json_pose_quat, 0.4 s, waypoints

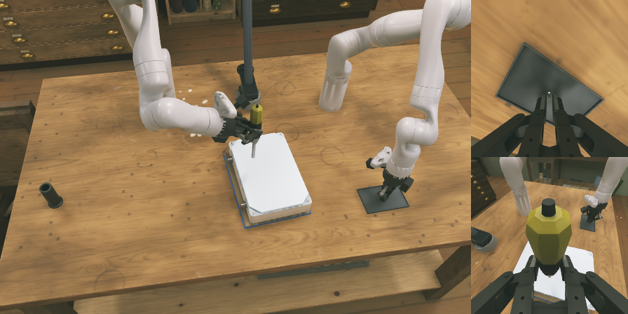R 402 -60 290, -29 76 -58, 94 35 -1, 32. L 528 376 29, 3 2 -100, -61 79 0, 9. Camera 1148 -214 1131, -61 8 -79, 14 99 0
{"right": {"position": [0.402, -0.060, 0.290], "rotation": [0.378, -0.510, -0.728, -0.259], "gripper": 0.032}, "left": {"position": [0.528, 0.376, 0.029], "rotation": [0.016, -0.322, 0.946, 0.006], "gripper": 0.009}}

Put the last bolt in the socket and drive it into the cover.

{"right": {"position": [0.402, -0.059, 0.295], "gripper": 0.000}, "left": {"position": [0.528, 0.375, 0.032], "gripper": 0.000}}
